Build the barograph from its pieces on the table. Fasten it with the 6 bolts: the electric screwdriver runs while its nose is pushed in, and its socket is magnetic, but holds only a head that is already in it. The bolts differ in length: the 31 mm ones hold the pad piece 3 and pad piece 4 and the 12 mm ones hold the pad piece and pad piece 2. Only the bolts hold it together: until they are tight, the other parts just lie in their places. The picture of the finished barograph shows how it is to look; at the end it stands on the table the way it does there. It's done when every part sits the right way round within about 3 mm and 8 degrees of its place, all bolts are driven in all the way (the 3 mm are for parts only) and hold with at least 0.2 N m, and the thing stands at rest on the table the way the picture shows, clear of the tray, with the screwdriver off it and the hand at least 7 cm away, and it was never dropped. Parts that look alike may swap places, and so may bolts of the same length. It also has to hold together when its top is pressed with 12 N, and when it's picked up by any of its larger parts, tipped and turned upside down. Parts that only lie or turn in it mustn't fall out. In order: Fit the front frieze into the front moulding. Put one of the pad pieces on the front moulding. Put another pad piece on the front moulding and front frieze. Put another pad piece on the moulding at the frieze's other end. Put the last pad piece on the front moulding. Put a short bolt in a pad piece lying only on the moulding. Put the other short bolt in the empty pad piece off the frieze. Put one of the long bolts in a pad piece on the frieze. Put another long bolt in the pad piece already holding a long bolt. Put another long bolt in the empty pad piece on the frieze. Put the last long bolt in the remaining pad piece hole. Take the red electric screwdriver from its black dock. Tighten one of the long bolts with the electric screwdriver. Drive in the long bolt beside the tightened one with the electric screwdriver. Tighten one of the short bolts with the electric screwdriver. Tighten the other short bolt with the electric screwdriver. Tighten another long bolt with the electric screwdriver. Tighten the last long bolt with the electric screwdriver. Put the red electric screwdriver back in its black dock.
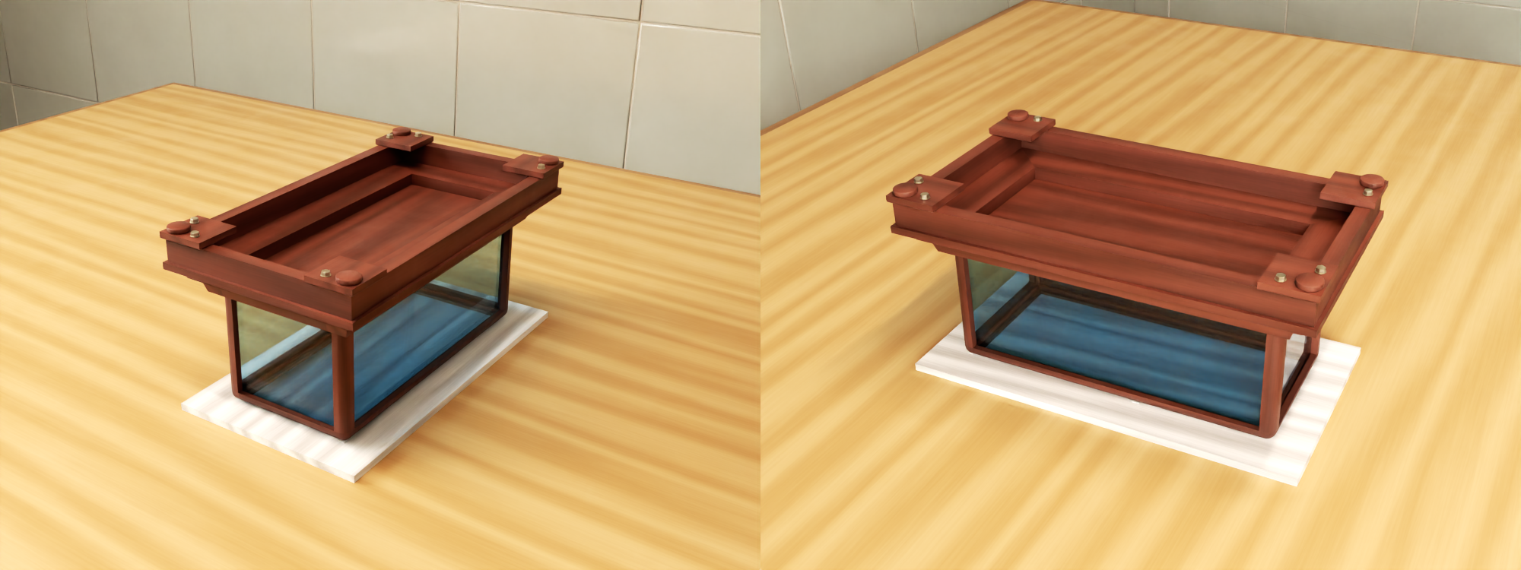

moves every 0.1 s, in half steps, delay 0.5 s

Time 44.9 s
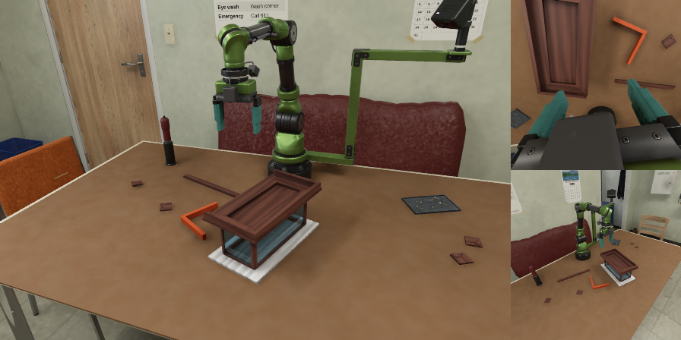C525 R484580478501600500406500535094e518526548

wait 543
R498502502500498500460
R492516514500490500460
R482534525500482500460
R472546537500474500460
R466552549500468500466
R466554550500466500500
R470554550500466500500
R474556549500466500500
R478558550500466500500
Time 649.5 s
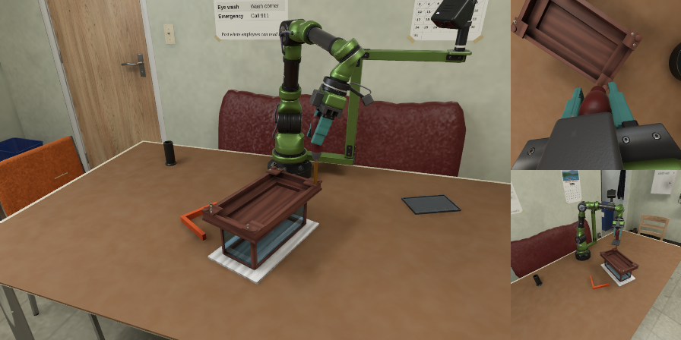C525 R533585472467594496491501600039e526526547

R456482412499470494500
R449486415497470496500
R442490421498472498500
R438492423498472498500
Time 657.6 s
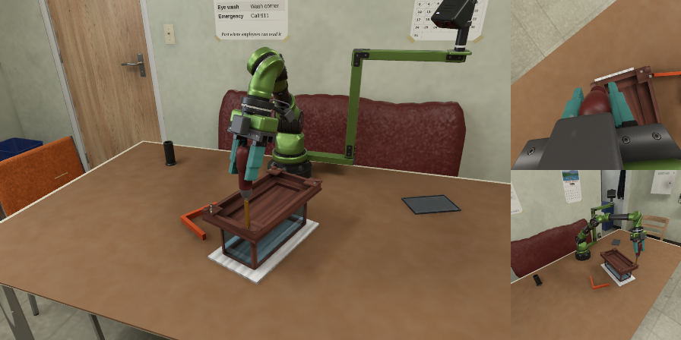C525 R488585419476594475430501571039e508547510

hold
hold
hold
hold
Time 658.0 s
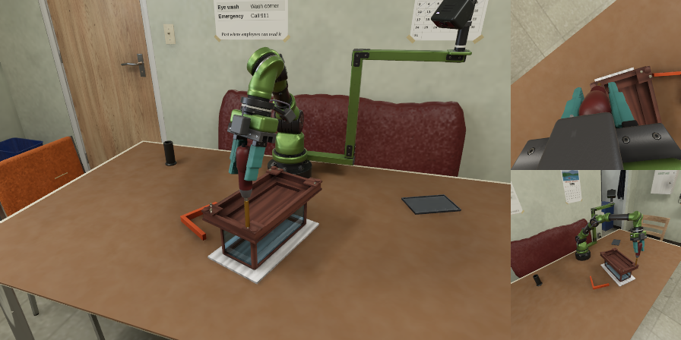C525 R488585419476594475430501571039e508547510

hold
R500508500
R500510500
hold
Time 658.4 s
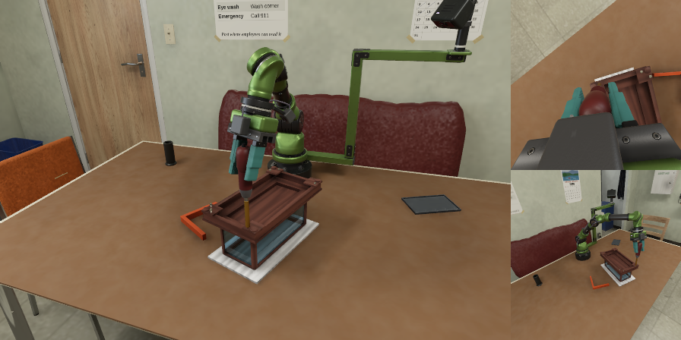C525 R488585419476594475430501571039e508547510

hold
hold
R502508500
hold
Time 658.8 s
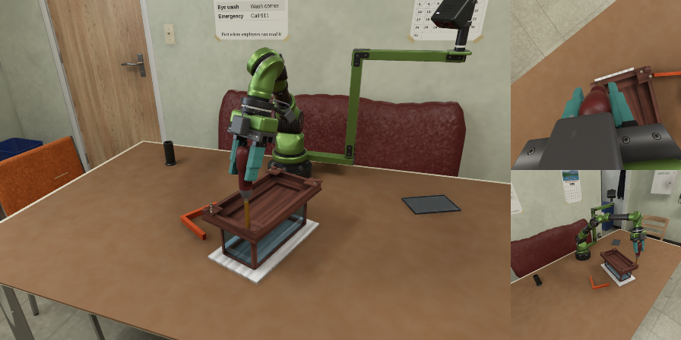C525 R488585419476594475430501571039e508546510

hold
R500508500
hold
hold
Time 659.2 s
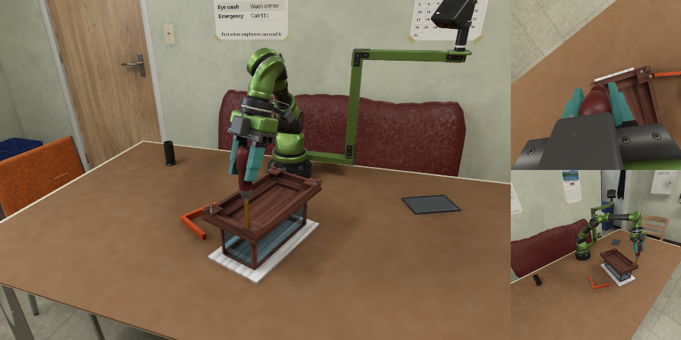C525 R488585419476594475430501571039e508546510

hold
R500510500
hold
hold
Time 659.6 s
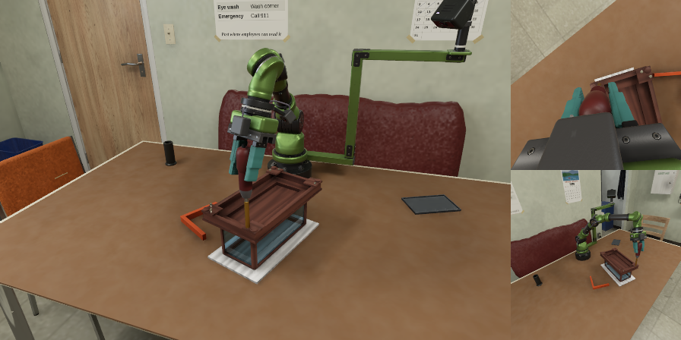C525 R488585419476594475430501571039e508546510

R502508498
R502508500
R500508500
hold
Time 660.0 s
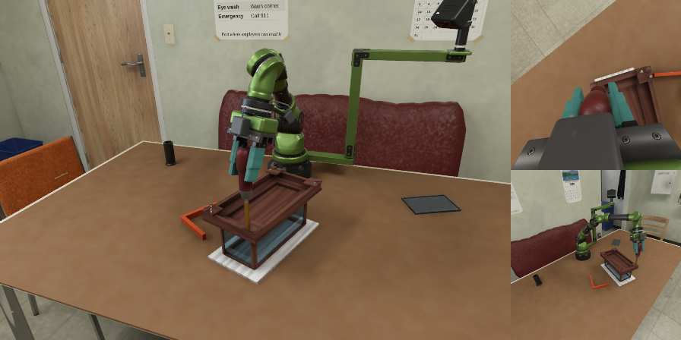C525 R488586419476594475430501571039e508546510

hold
hold
hold
R500508500
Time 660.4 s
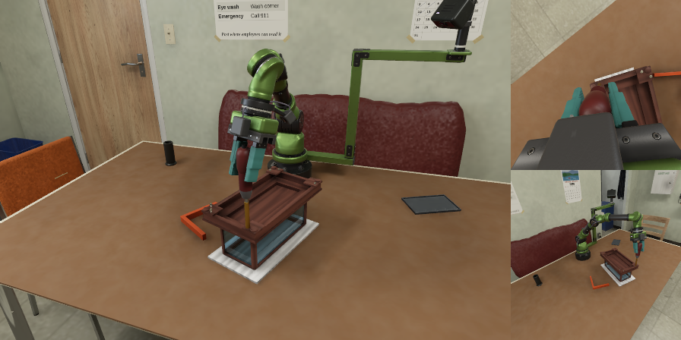C525 R488586419476594475430501571039e508546510

hold
R500510500
hold
hold
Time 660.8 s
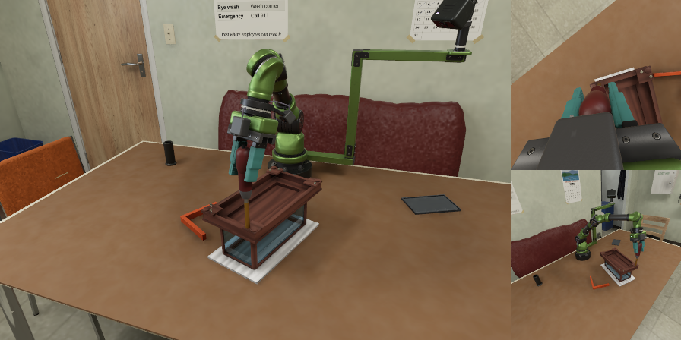C525 R488586419476594475430501571039e508546510

hold
R500510500
hold
hold
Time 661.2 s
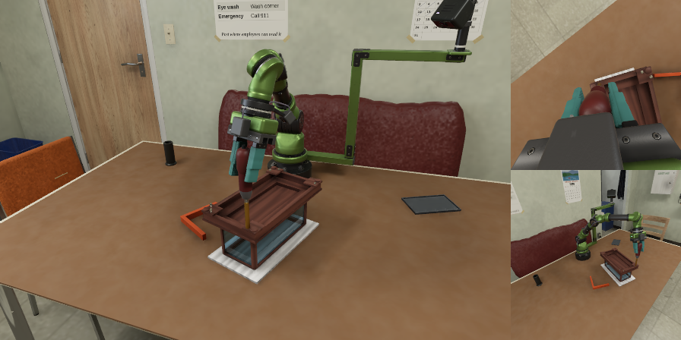C525 R488586419477594475429501570039e508546510

R500510500
hold
hold
hold
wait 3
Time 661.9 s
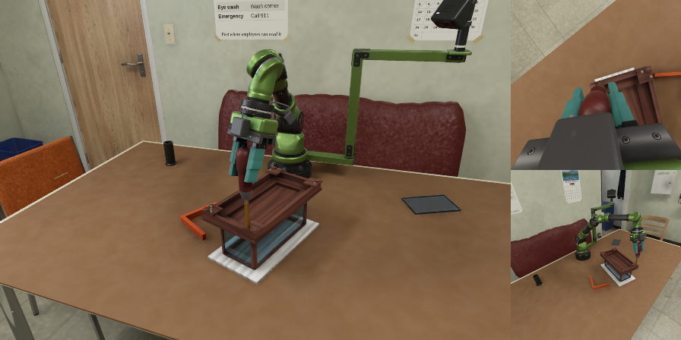C525 R488586419476594475430501571039e508546510

hold
hold
hold
hold
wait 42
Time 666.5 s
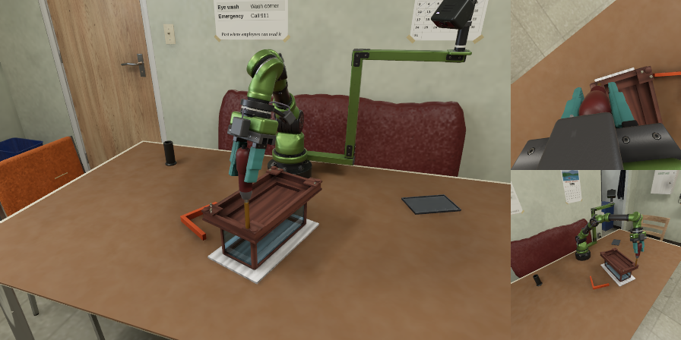C525 R488586419476594475430501571039e508546510

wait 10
R500508500
R500496500
R494484503502498500500
R476474514502492500500
R454462528502484500500
R438468543502474498500
R430476555502470498500
R433480558500472500500
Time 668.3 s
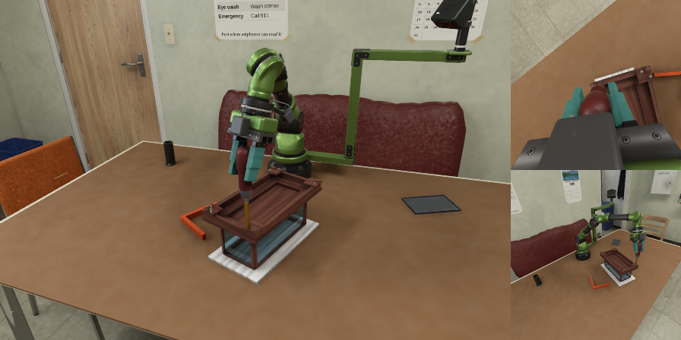C525 R488585419477594475429501570039e508547510

R446488554500474502500e471476556
R466502538500482502500
R483512521500490500500
R493510509500496500500
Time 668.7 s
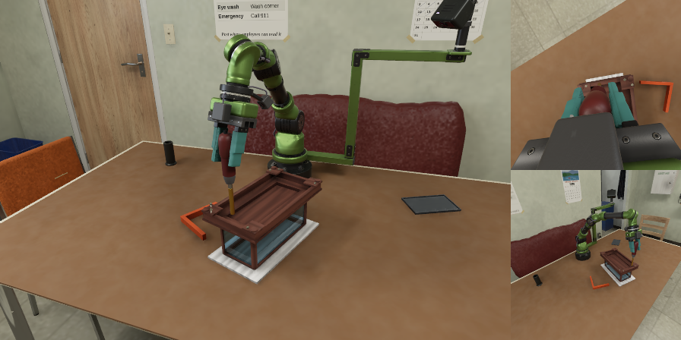C525 R475579428483595473418502557039e502542518

hold
hold
hold
hold
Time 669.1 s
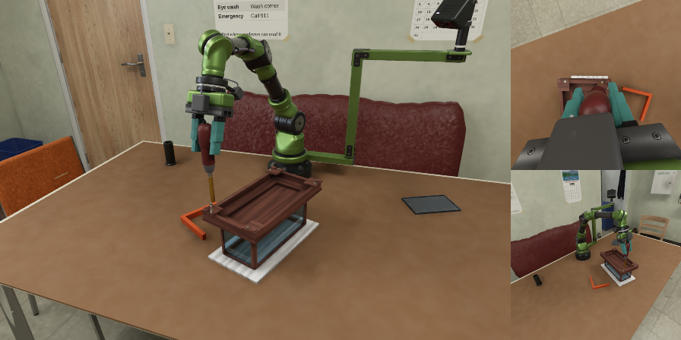C525 R466579437487594470410501544039e497538527

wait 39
R500500500
R500504500498500502500
R498508500
R498510500
R498510502
R500510500
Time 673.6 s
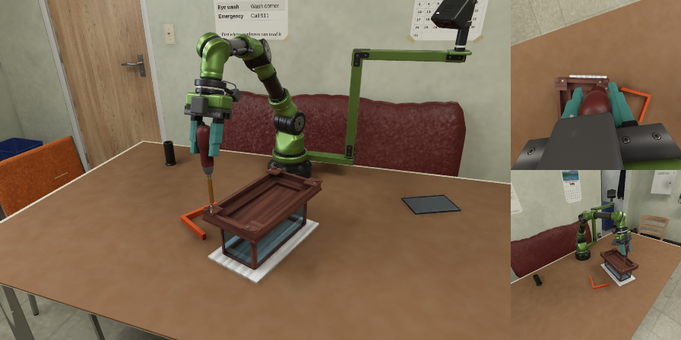C525 R466579437486594470410501544039e497538528

R500506498
R498506500
R498504500
R500504500
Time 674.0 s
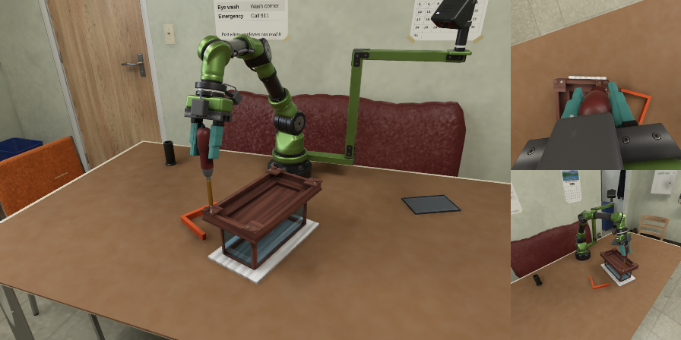C525 R466582437485594469410501545039e497537529

R502504500
R500506500
R500508500
R500510500
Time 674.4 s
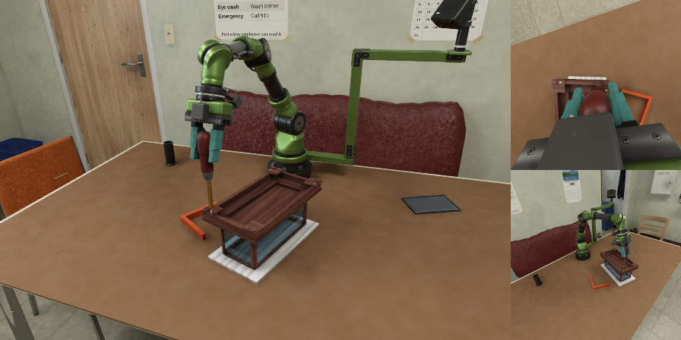C525 R465583437485594469410501545039e497537529

R500512500
R500512500
R500512500
R500510500
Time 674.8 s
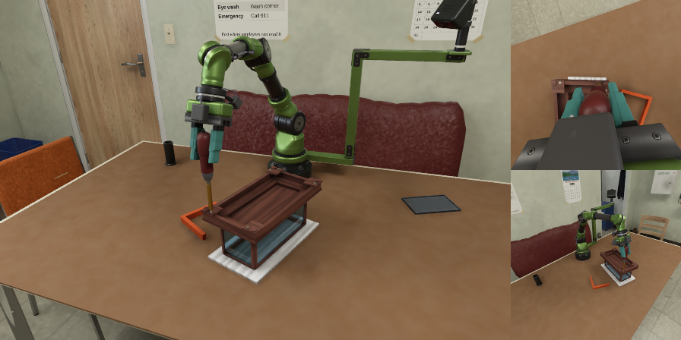C525 R466583437485594469410500544039e497537529

hold
hold
hold
hold
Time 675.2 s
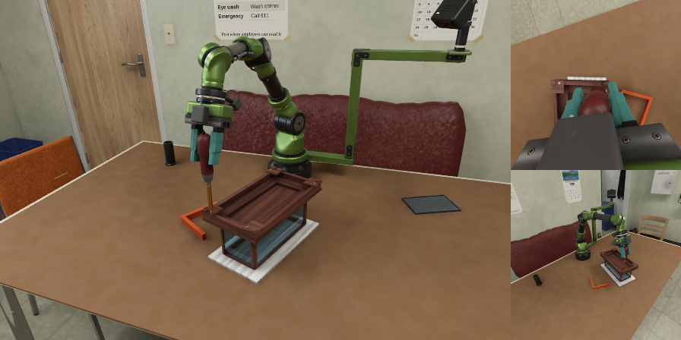C525 R465584437485594469410500545039e497537529

hold
hold
hold
hold
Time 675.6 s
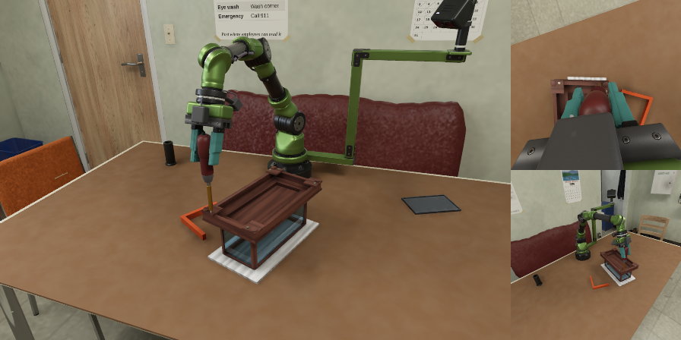C525 R465584437485594469410501545039e497537529

hold
hold
hold
R500508498
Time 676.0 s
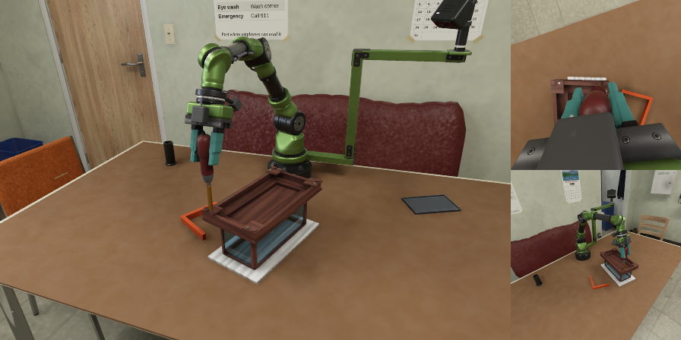C525 R465584437485594469410501545039e497537529

hold
hold
hold
hold
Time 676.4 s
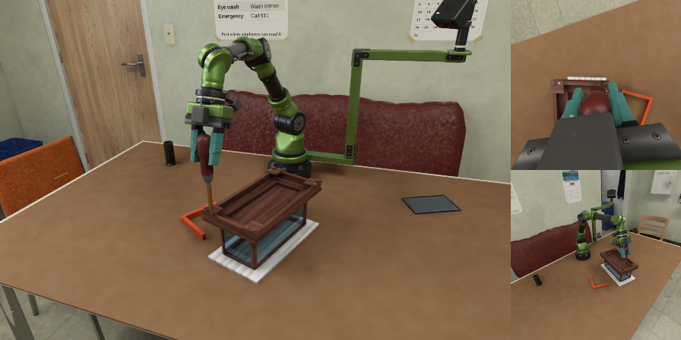C525 R465585437485594469410501545039e497537529

hold
hold
R500508500
hold
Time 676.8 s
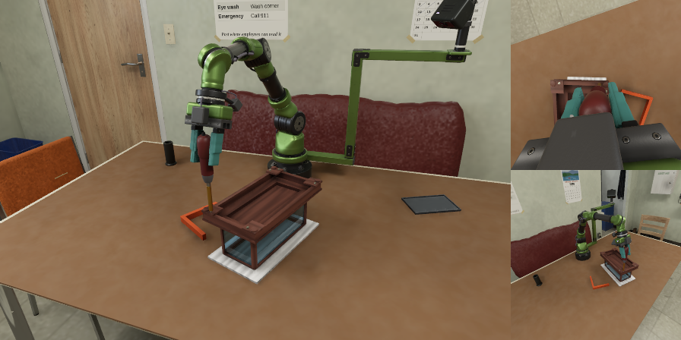C525 R465585437485594469410500545039e497537529

hold
hold
R500508498
hold
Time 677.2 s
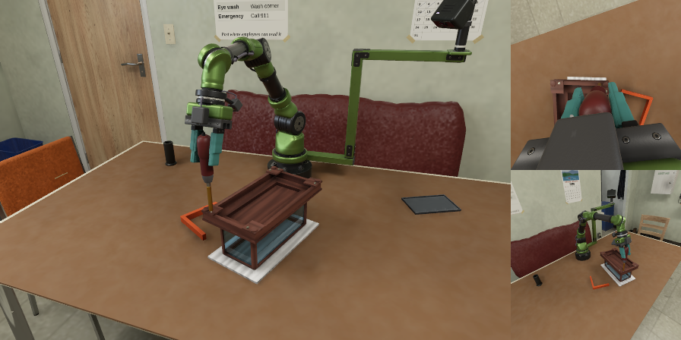C525 R465585437485594469410500545039e497537529

R500510500
hold
R498508498
hold
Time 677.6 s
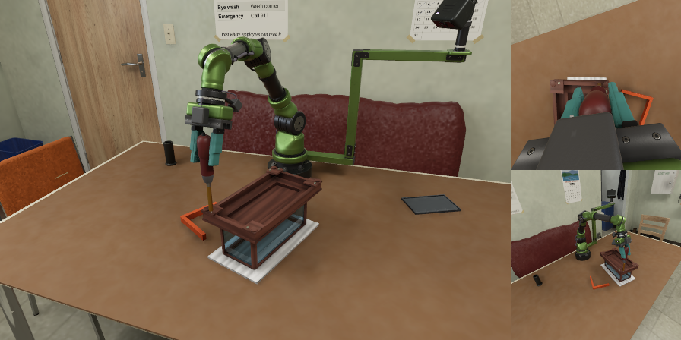C525 R465585437485594469410500545039e497537529

R500508498
hold
hold
hold
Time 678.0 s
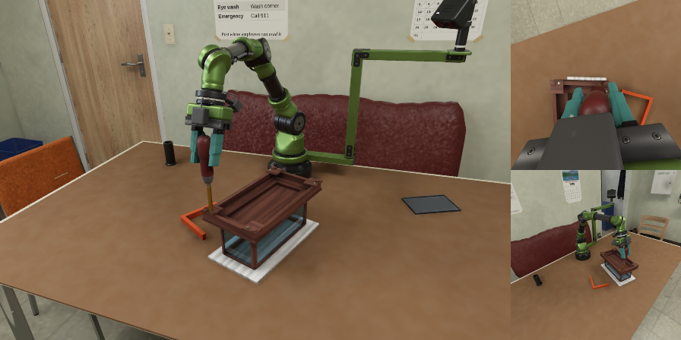C525 R465585437485594469410501545039e497538529

hold
hold
hold
R500508500
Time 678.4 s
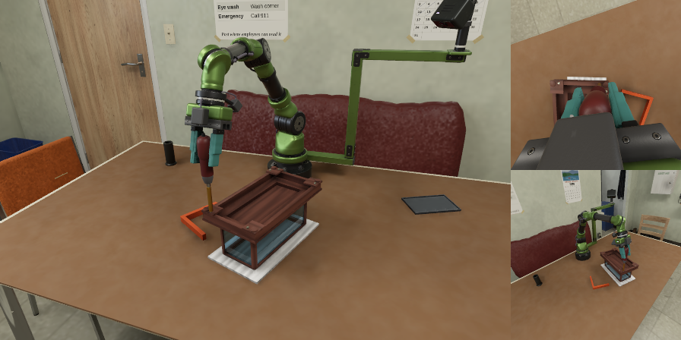C525 R465585437485594469410500545039e497538529

hold
hold
hold
R498508500
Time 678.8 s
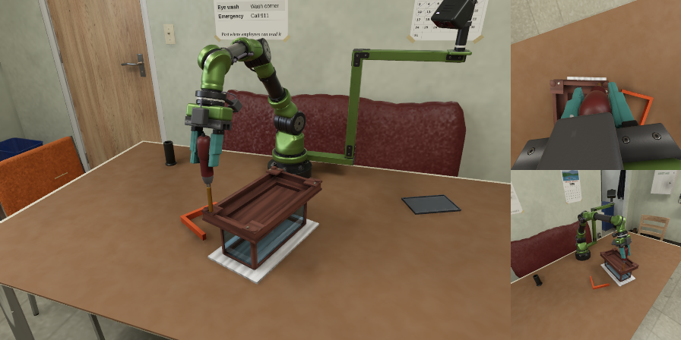C525 R465585437485594469410500545039e497538529

R500510500
hold
hold
hold
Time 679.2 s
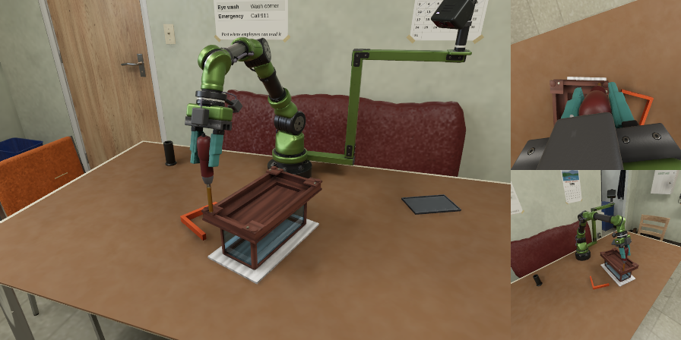C525 R465585437485594469410500545039e497537529

hold
hold
R500510500
hold
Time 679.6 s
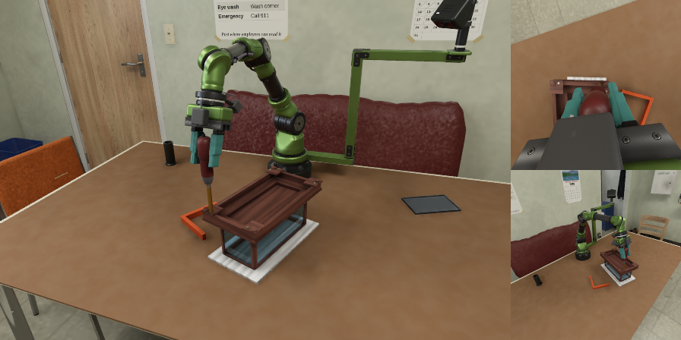C525 R465586437485594469410501545039e497537529

R500510500
hold
hold
hold
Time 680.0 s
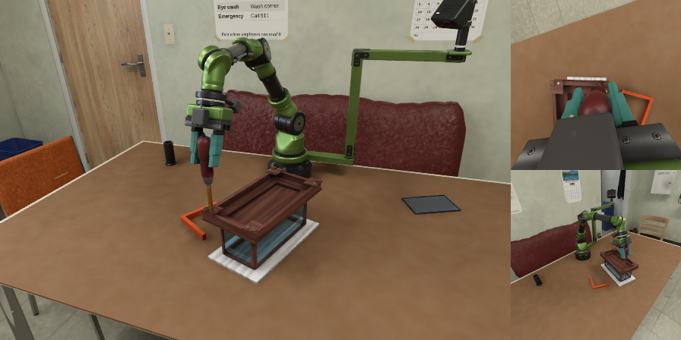C525 R465586437485594469410501545039e497537529

hold
hold
hold
hold
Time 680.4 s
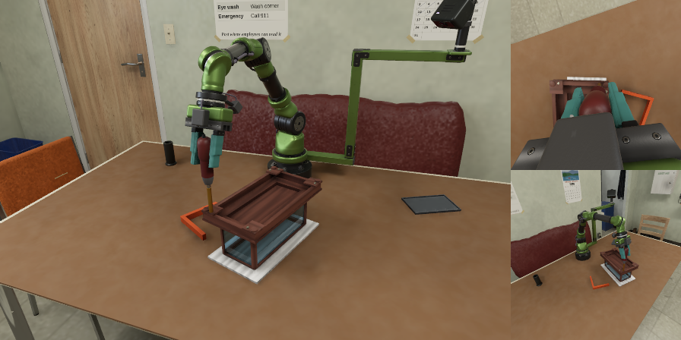C525 R465586437485594469410501545039e497537529

R500508500
hold
hold
hold
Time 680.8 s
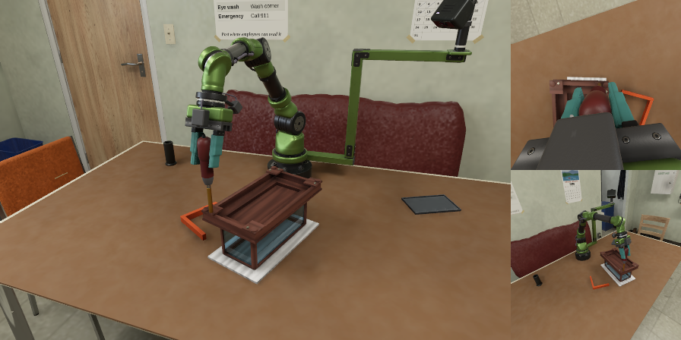C525 R466586437485594469410500544039e497537529

R502508500
hold
hold
R500510500
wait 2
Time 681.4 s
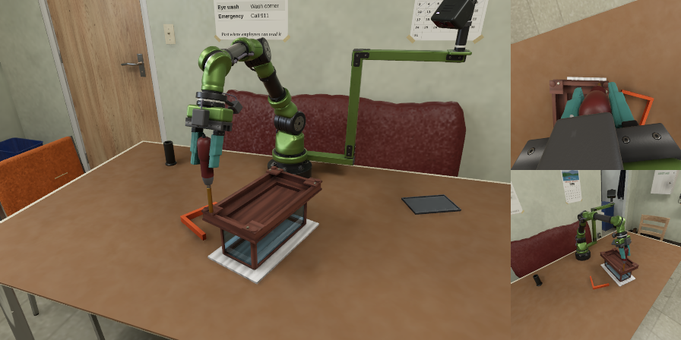C525 R466586437485594469410500545039e497537529

hold
hold
hold
hold
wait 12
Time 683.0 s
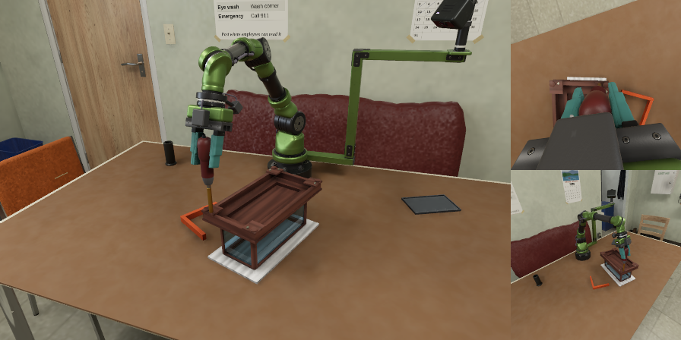C525 R466586437485594469410500545039e497537529

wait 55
R500498498
R500484500
R500470510
R500450524500502498500
R495464529502504498500
R495486527502504500500
R495498519
hold
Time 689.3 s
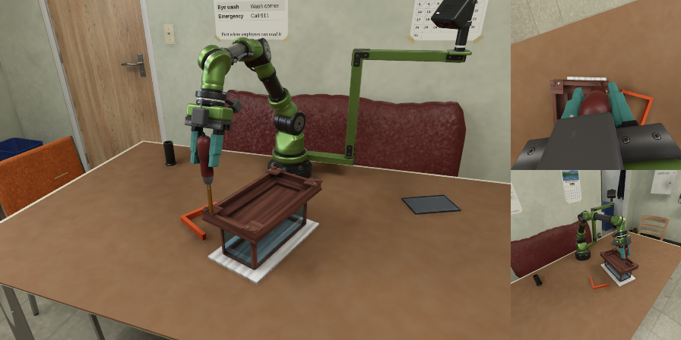C525 R466583437485594469410501544039e497537529

hold
hold
hold
hold
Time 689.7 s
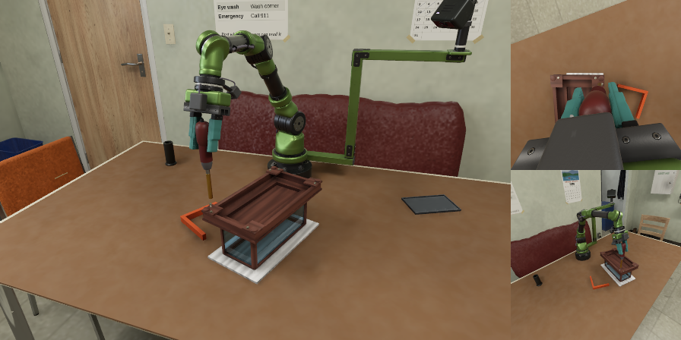C525 R465578443485594470412501547039e499535533

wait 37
R500502500
R500506500498500500500
R498508502
R498508502
R500510500
R500510500
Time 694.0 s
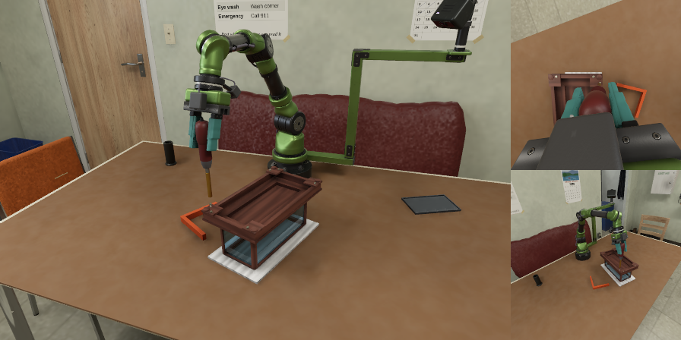C525 R464579443485594470412501547039e499535533

R500508502
R500506502
R500506500
R500504500
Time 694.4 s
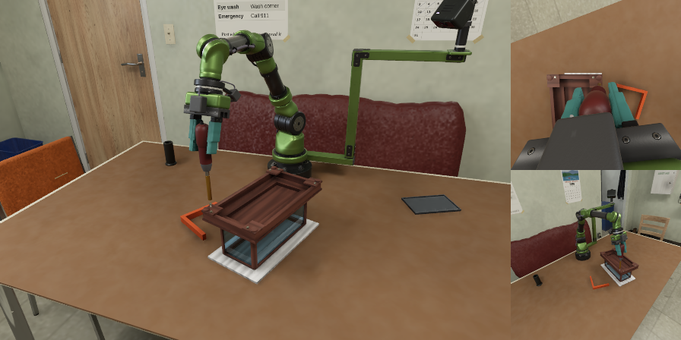C525 R464581443485594470412501547039e499534534

R502504500
R502504500
R502508500
R500510500
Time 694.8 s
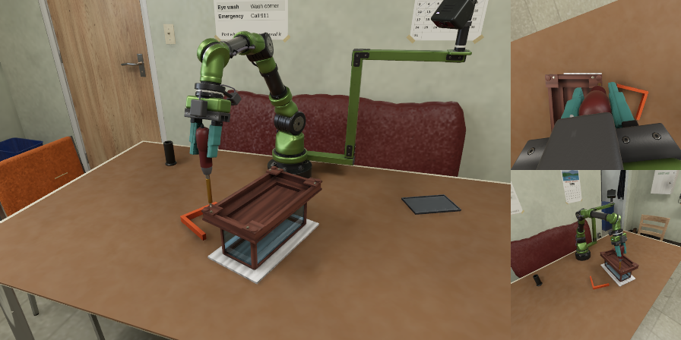C525 R464583443485594470412501547039e499534534

R500512500
hold
R500512500
hold
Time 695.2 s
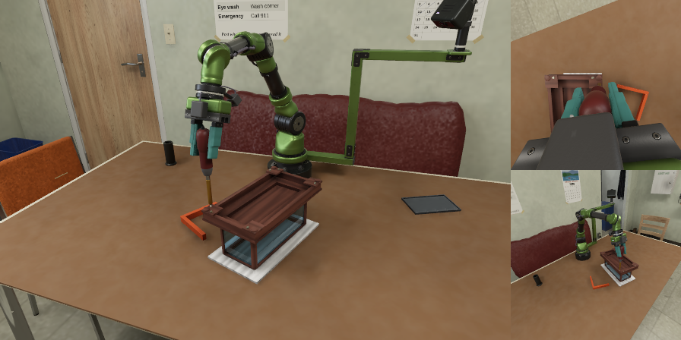C525 R464583443485594469412501547039e499534534

hold
hold
R498510500
hold
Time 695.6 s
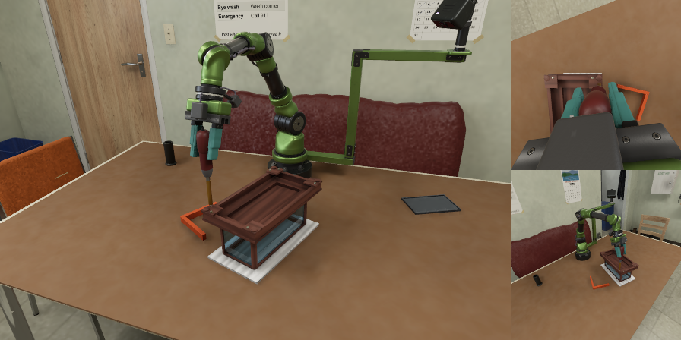C525 R464584443485594469412501547039e499534534

R500508502
R500508500
R500510500
hold
